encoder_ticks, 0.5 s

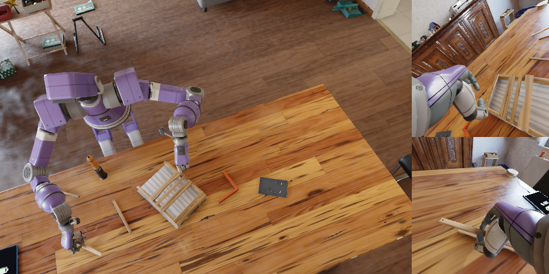R joints 64 41 -37 89 31 -76 83, 604 -269 827, 12 36 -92, 67 -71 -20, 3, tips 17 34 106, 18 58 108, 7 45 63, -10 43 56. L joints 60 66 -15 120 69 -83 20, 482 299 1023, 0 0 -100, -97 26 0, 12, tips 17 -28 106, 18 -67 108, 6 -43 74, -10 -40 66. Torso joints 419. Base. Camera 1224 259 2397, -52 12 -84, 34 94 -7
2772,2513,1625,3062,2401,1185,2991,3,17,34,106,18,58,108,7,45,63,-10,43,56,2736,2804,1882,3408,2832,1108,2277,12,17,-28,106,18,-67,108,6,-43,74,-10,-40,66,419,0,0,2048

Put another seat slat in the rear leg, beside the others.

2821,2462,1602,3071,2528,1163,2816,0,17,40,102,19,51,104,7,45,63,-11,43,56,2735,2805,1883,3409,2832,1108,2277,13,17,-28,106,17,-67,108,6,-44,75,-10,-40,66,419,0,0,2048
